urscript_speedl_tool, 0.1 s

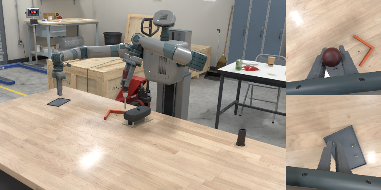R -565 682 2055, 0 100 0, 60 0 -80, 11. L -87 480 1660, -28 94 -20, -56 1 83, 33. Camera 730, 1 31 95, 100 -3 0

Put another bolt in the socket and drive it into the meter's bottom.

speedl(in_tool([0.004, 0.006, 0.060, -0.04, -0.06, 0.02]), a=5) # right
rq_move(234) # right
speedl(in_tool([-0.013, 0.007, 0.033, 0.00, 0.00, 0.00]), a=5) # left
rq_move(224) # left
